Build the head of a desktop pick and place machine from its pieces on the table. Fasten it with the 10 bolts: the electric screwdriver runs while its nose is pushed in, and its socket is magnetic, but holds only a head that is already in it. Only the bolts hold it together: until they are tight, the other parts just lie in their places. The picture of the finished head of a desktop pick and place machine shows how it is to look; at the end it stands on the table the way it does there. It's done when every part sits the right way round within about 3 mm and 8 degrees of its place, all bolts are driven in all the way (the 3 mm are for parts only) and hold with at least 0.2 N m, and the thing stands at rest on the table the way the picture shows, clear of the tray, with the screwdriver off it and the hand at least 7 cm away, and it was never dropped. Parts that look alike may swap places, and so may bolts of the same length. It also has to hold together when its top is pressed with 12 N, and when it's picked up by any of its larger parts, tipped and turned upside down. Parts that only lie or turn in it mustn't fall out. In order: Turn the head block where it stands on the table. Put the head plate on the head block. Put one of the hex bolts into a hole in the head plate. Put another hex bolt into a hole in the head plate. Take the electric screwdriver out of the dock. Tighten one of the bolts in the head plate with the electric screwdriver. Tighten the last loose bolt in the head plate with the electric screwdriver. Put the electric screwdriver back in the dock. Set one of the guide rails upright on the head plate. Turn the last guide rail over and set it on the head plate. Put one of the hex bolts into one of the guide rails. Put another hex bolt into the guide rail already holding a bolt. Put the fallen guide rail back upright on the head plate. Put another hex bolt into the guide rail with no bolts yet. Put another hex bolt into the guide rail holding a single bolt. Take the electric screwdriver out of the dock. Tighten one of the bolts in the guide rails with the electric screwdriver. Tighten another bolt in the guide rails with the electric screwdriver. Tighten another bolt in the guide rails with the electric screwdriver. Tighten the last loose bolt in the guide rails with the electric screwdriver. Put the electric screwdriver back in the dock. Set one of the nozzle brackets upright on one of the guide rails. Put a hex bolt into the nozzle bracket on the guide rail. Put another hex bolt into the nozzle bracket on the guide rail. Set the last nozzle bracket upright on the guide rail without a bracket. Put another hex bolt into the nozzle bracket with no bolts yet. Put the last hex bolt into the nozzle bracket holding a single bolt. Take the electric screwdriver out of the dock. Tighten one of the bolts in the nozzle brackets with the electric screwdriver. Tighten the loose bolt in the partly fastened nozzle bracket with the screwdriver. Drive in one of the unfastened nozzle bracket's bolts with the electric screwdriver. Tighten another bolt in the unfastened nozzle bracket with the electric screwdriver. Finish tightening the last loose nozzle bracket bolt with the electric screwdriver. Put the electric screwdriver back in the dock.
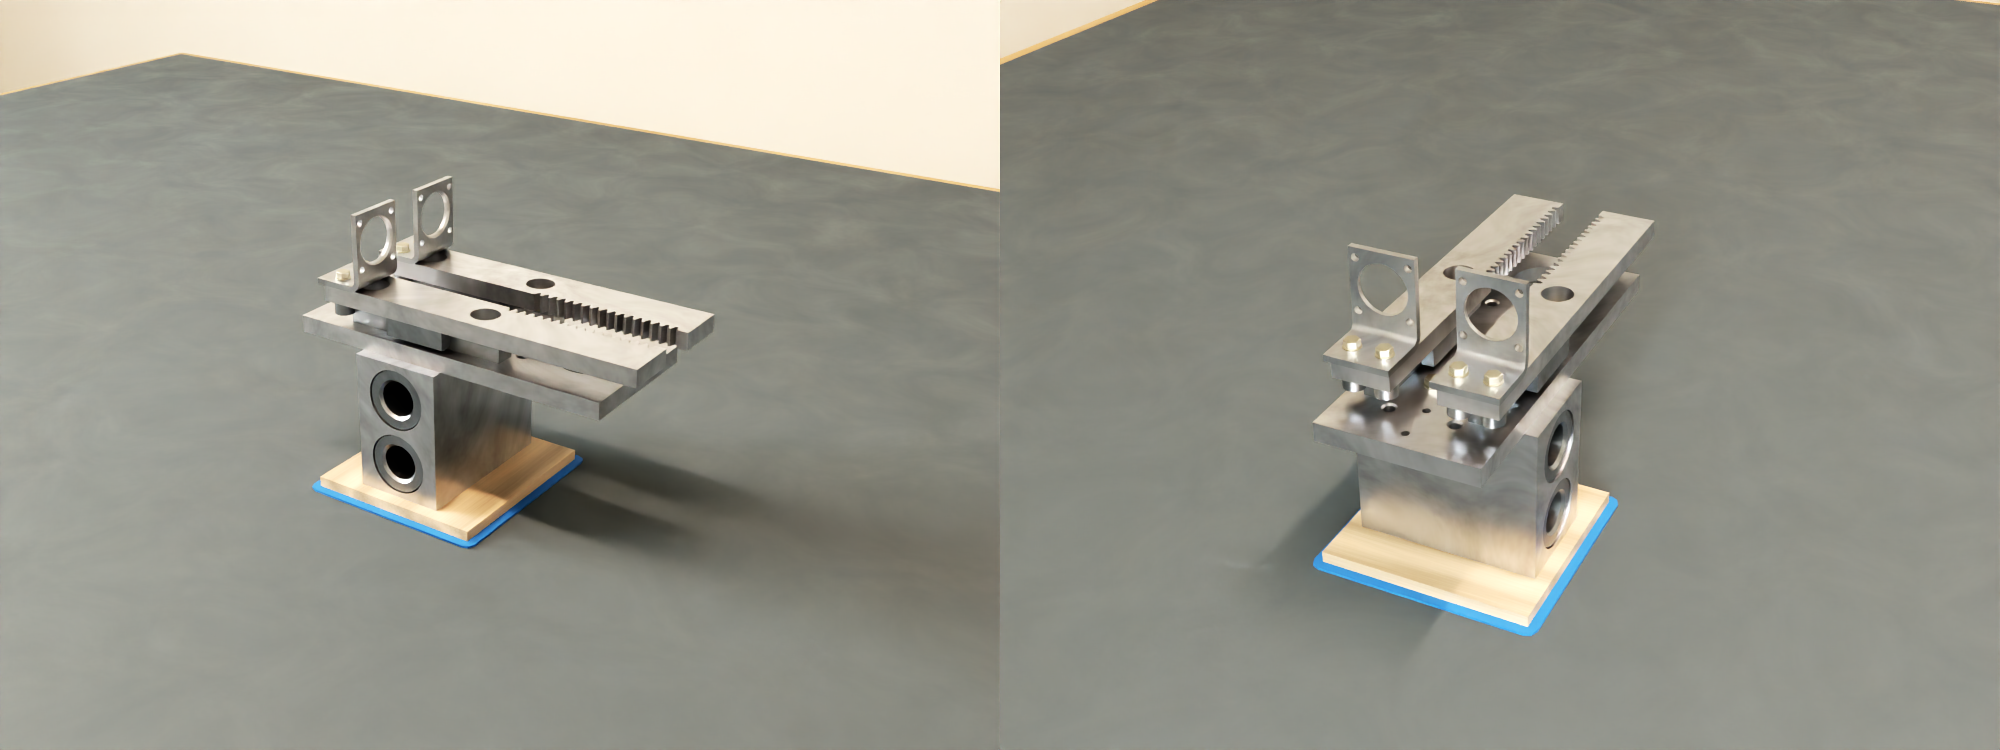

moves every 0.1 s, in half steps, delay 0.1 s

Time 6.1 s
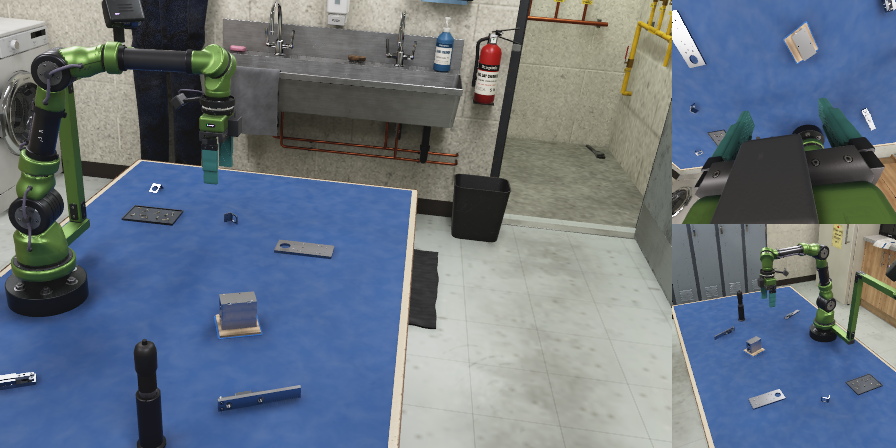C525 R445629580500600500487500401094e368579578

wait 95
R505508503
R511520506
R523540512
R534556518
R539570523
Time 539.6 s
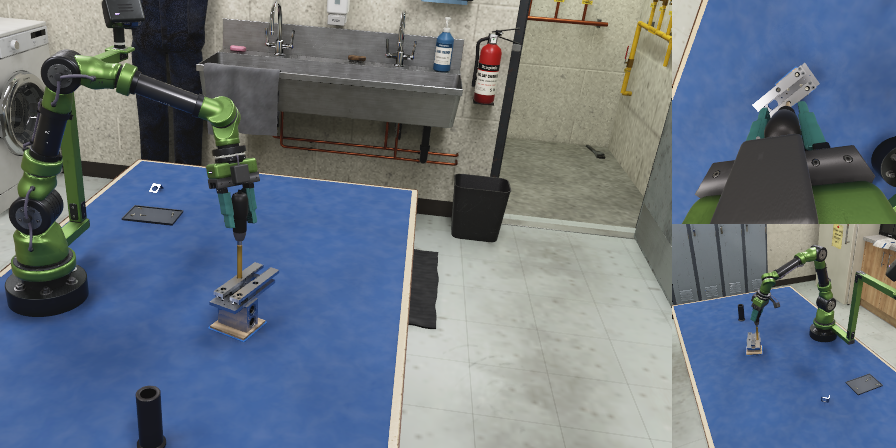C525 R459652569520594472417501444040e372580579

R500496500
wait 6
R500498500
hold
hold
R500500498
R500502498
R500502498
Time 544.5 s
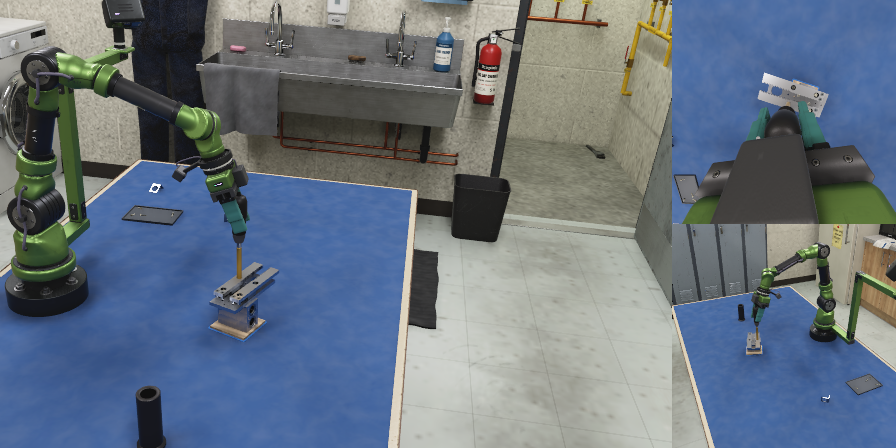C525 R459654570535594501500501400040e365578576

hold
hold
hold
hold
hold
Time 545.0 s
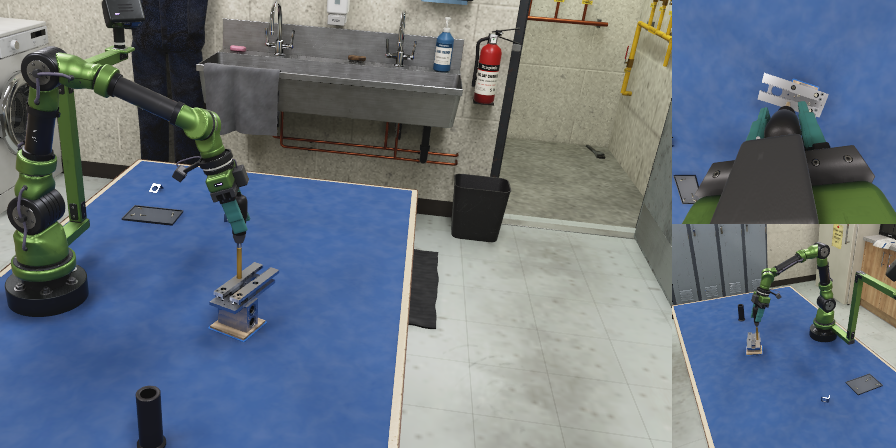C525 R459654570535594501500501400040e365578576

hold
hold
hold
hold
R500502500
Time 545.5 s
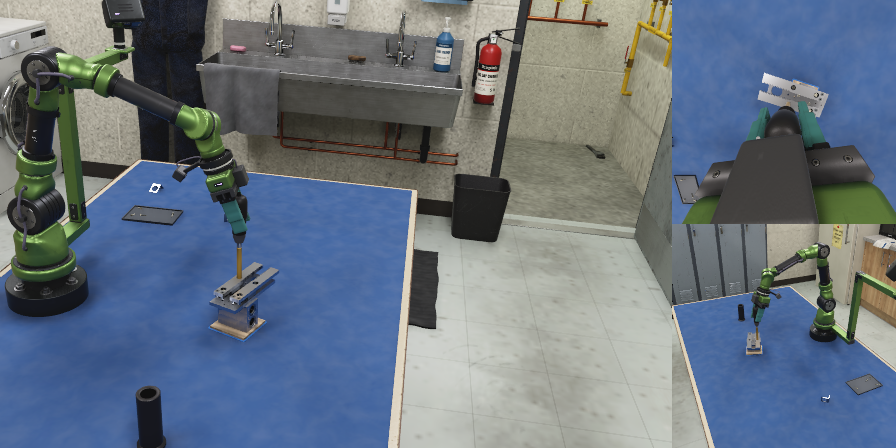C525 R459654570535594501500501400040e365578576

R502504500
R502508500
R500510500
R500512500
R500512500
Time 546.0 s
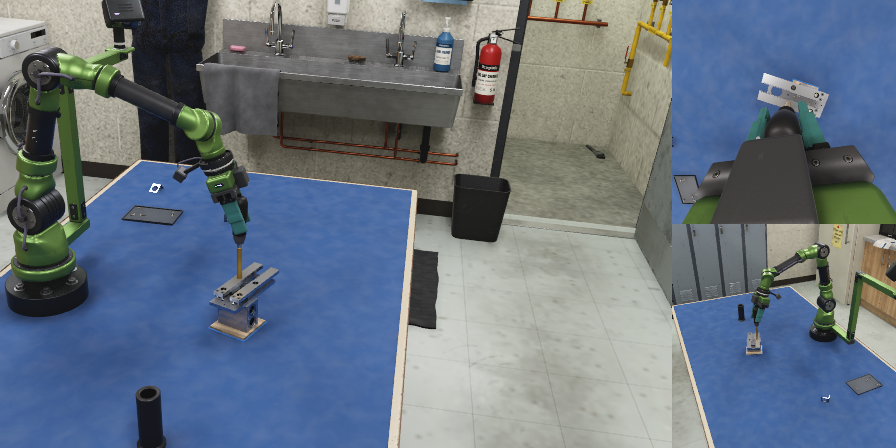C525 R459654570535594501500501400040e365578576

hold
R500510500
hold
hold
hold
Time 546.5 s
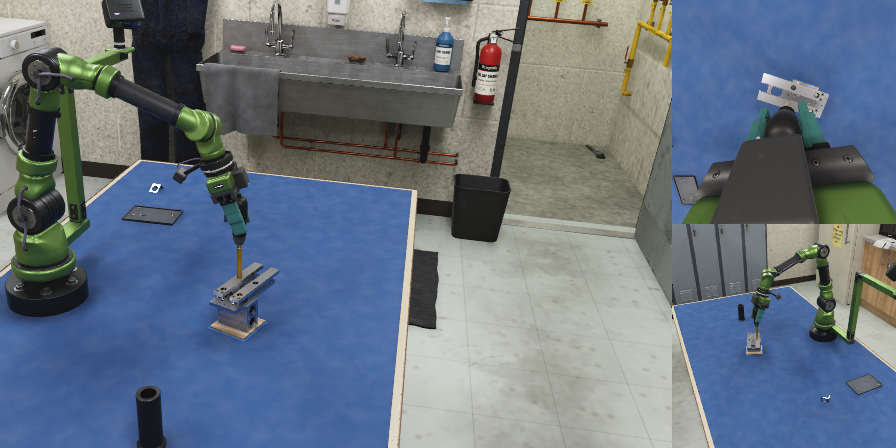C525 R459655570535594501500501400040e365578575

hold
hold
hold
hold
hold
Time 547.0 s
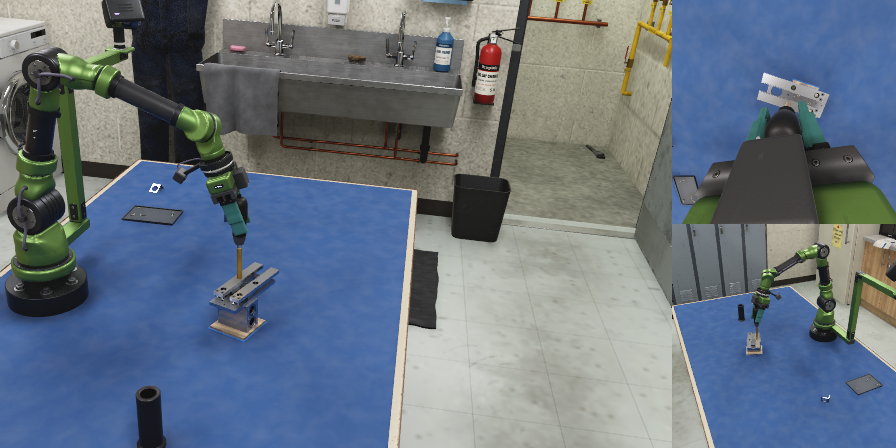C525 R459655570535594501500501400040e365578575

hold
hold
hold
hold
hold
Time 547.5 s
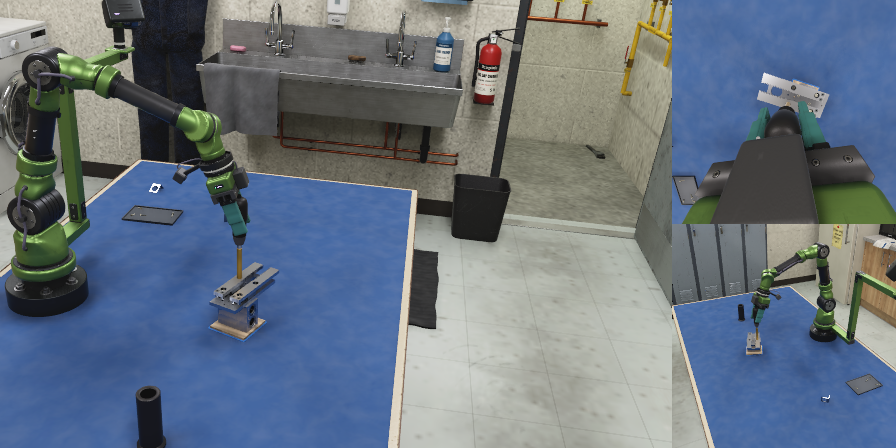C525 R459655570535594501500501400040e365578575

hold
hold
hold
hold
R500510500
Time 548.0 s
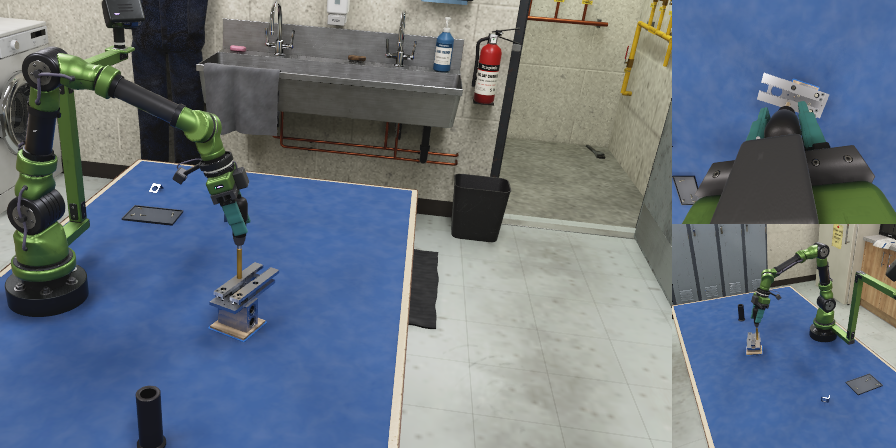C525 R459655570535594501500501400040e365578575

R498512498
R498514498500500500500
hold
hold
hold
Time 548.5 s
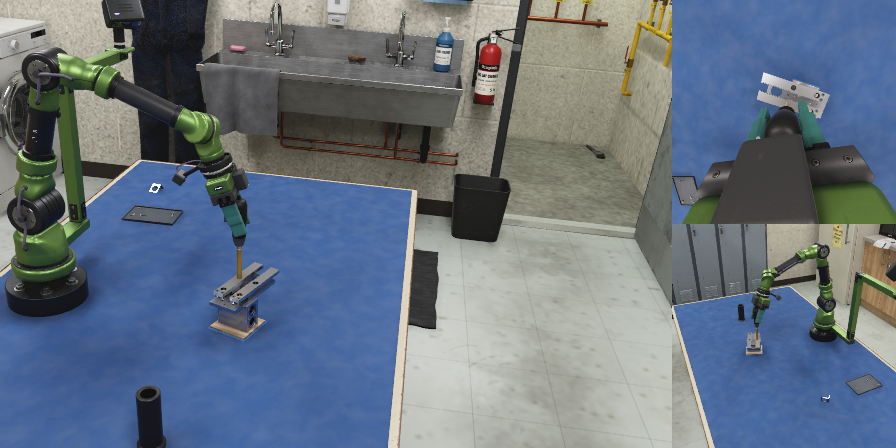C525 R459656570535594501501501400040e365578575

hold
R500510500
hold
hold
hold
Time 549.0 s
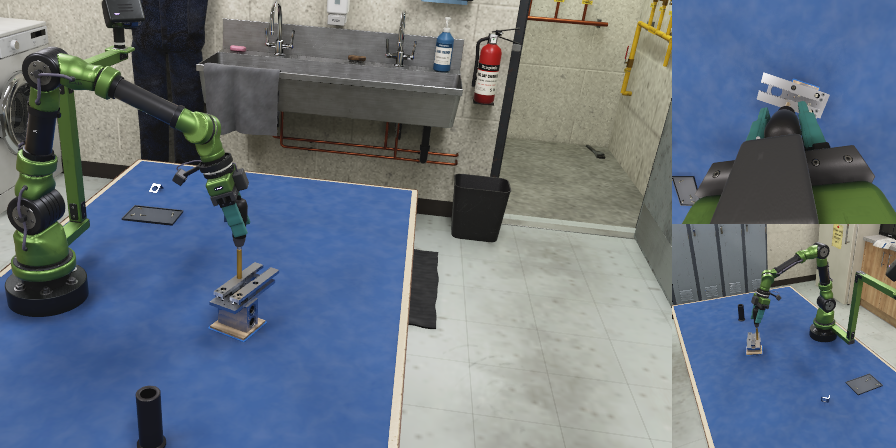C525 R459656570535594501501501400040e365578575

hold
R500510500
hold
hold
hold
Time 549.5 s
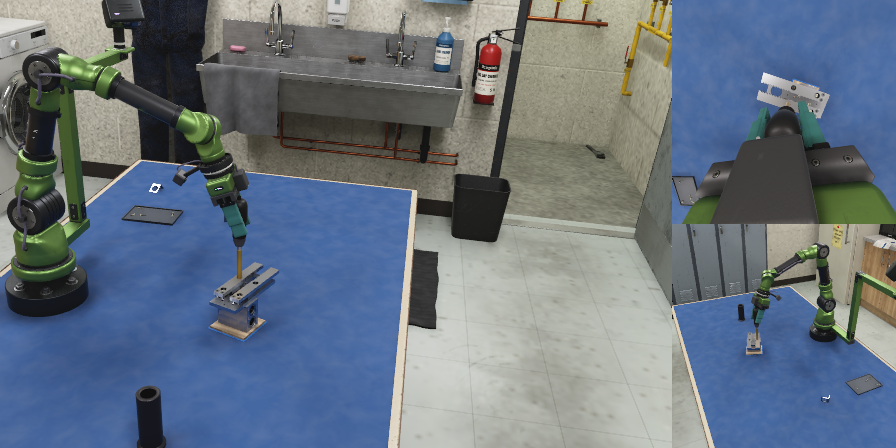C525 R459656570535594501501501400040e365578575

R500510498
hold
hold
hold
R498512500
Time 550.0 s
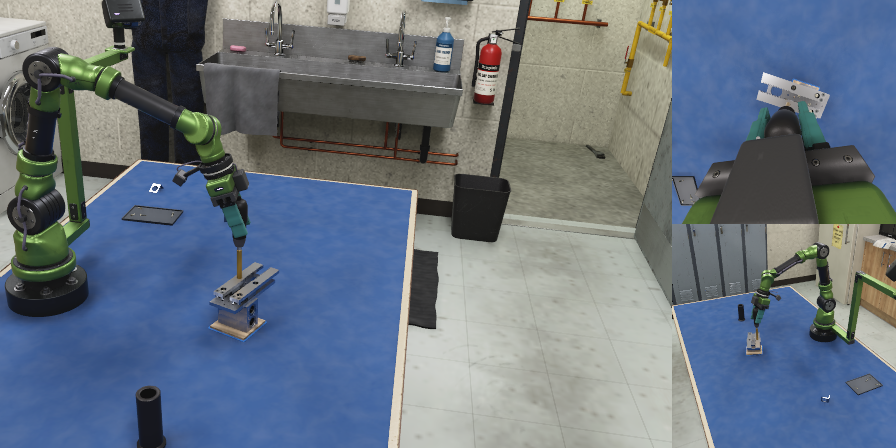C525 R459656570535594501501501400040e365578575

hold
hold
hold
hold
R500510500
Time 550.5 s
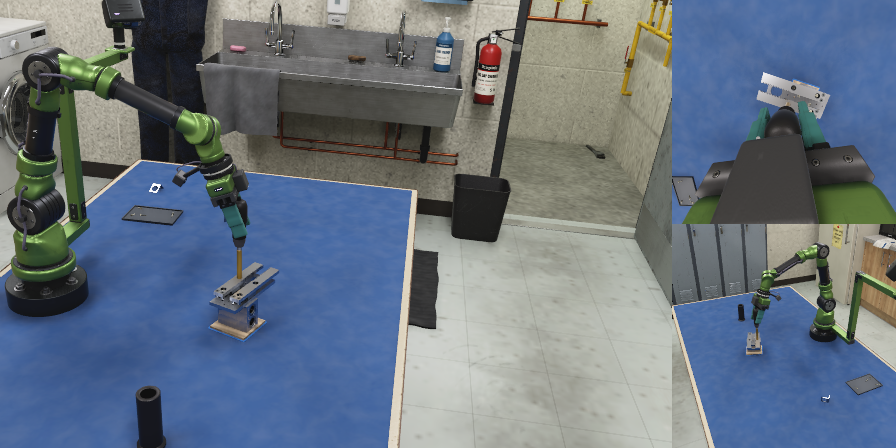C525 R459656570535594501501501400040e365578575

hold
hold
hold
hold
hold
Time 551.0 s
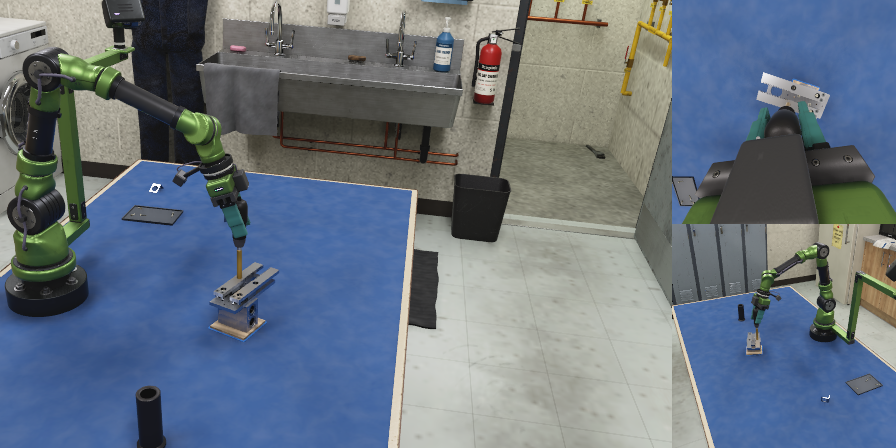C525 R459656570535594501501501400040e365578575

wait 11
R500508500
R500500500
R500490500
R498480500
R497468495
R491466484
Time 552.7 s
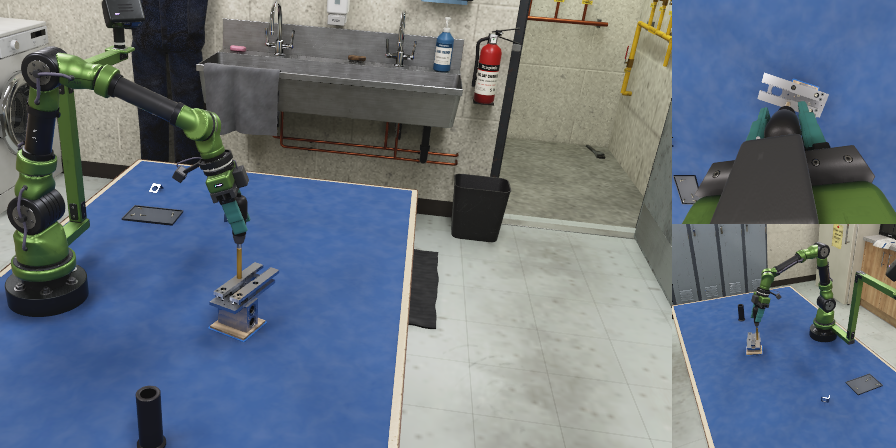C525 R459653570535594501501501400040e365578576

R484474473
R480486463
R479494459
R480498461
R481498467
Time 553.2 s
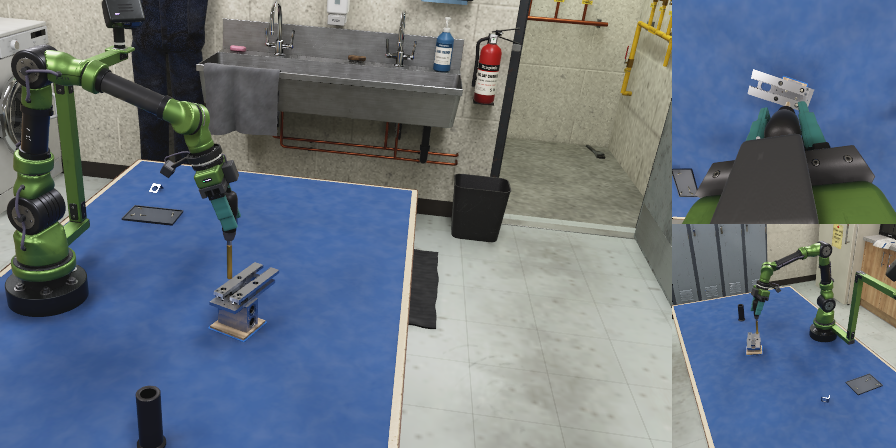C525 R455649562535594501501501400040e360578576

R487498478
R496498489
hold
R500500498
hold
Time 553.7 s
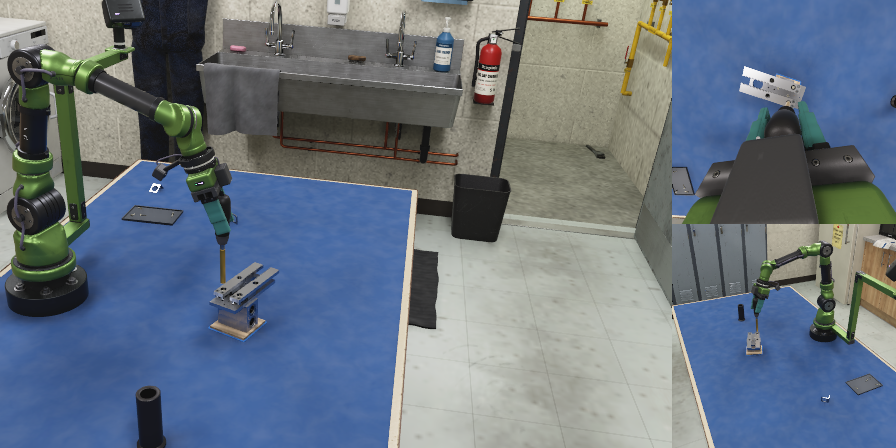C525 R452649557535594501500501400040e359577575

hold
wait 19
R502504500
R502510500
R500514500
R498512500
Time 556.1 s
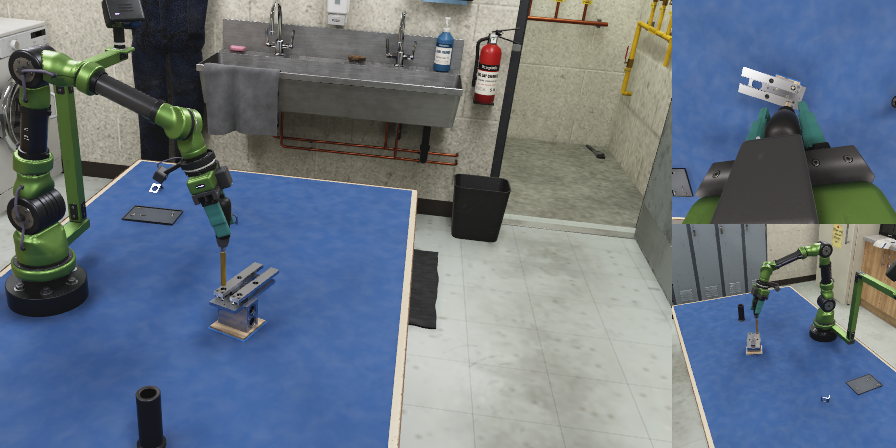C525 R453651557535594501500501400040e360577575

R500508500
R500504500
hold
hold
hold
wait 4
